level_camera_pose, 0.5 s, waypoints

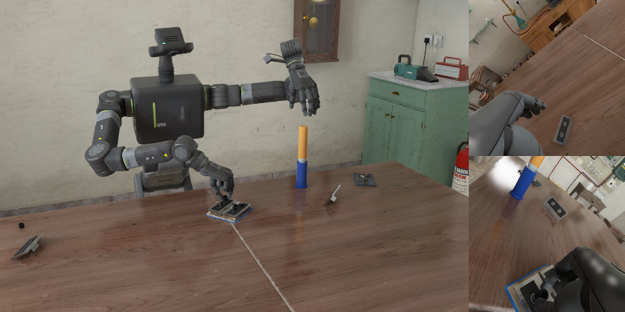R -43 626 1382, 14 99 1, 99 -14 -1, 3, tips 15 34 124, 16 59 125, 6 45 63, -10 43 56, -22 42 51. L 221 359 1518, 0 100 0, -33 0 94, 96, tips 15 12 123, 21 -106 124, 4 -106 125, -13 -107 122, -28 -104 102. Base. Camera 671, -1 33 94, 100 2 0
R489657595514599501599486499003t500500500i500500500m500500500r500500500l500500500 L555590630500600500467500594096t500500500i500500500m500500500r500500500l500500500 B500500500

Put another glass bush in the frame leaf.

R489658596505600500600495499000t501511497i501490497m500499501l501499501
